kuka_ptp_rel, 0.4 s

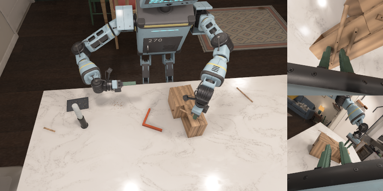R joints 64 65 -48 100 -19 62 -143, 460 -216 262, 0 100 0, 64 0 77, 22. L joints 128 8 -127 51 -57 72 86, 649 126 166, 0 0 -100, -79 61 -1, 22. Torso joints 424. Base. Camera 1225 -214 1166, -60 4 -80, 8 100 -1

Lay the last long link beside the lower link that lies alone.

R: PTP_REL {A1 0.02, A2 -0.01, A3 -0.01, A4 0.04, A5 -0.03, A6 -0.05, A7 0.03}
L: PTP_REL {A1 3.06, A2 3.62, A3 0.86, A4 5.47, A5 -1.03, A6 0.58, A7 -4.96}
